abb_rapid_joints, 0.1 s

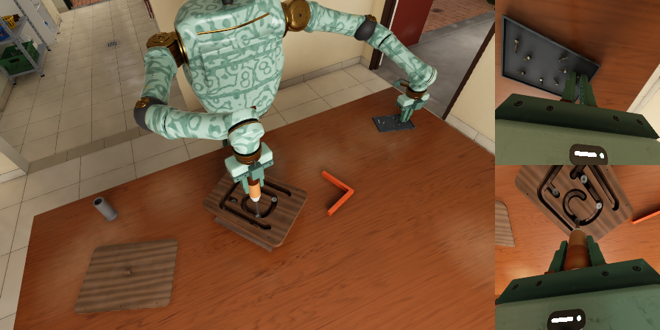R joints 93 23 -77 71 124 -122 83, 584 -150 248, 0 0 -100, -11 99 0, 34. L joints 25 72 -35 66 103 -80 4, 376 628 15, 0 1 -100, 9 100 1, 9. Torso joints 317. Base. Camera 1014 -264 840, -64 16 -75, 37 92 -11
T_ROB_R: MoveAbsJ [92.6,23.2,-76.6,71.1,124.1,-122.4,82.8], vmax, fine, tool0;
T_ROB_R: g_MoveTo 34.0;
T_ROB_L: MoveAbsJ [25.2,72.0,-35.0,65.8,102.7,-80.4,3.5], vmax, fine, tool0;
T_ROB_L: g_MoveTo 8.9;
Set_torso [316.6];
Set_base [0.0,0.0,0.0];

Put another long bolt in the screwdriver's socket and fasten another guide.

T_ROB_R: MoveAbsJ [92.5,23.2,-76.7,71.0,123.9,-122.4,82.8], vmax, fine, tool0;
T_ROB_R: g_MoveTo 24.4;
T_ROB_L: MoveAbsJ [26.8,70.6,-35.1,64.6,101.9,-81.5,3.7], vmax, fine, tool0;
T_ROB_L: g_MoveTo 9.5;
